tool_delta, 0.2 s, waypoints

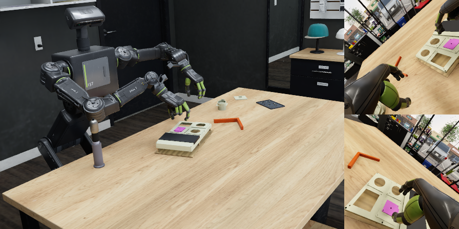R -1 618 1772, 13 99 7, 90 -8 -43, 56, tips 15 11 124, 24 82 126, 6 82 126, -9 40 66, -21 39 59. L 83 588 2021, 0 100 1, -78 0 62, 56, tips 15 -11 125, 24 -83 126, 7 -83 125, -10 -40 66, -21 -39 60. Base. Camera 731, -2 32 95, 100 6 0

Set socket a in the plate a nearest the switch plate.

R500500500500500500501t500500500i500500500m500500500r500500500l499500500 L457497511500500493516t500509500i500492500m500492500r500500500l500500499 B500500500
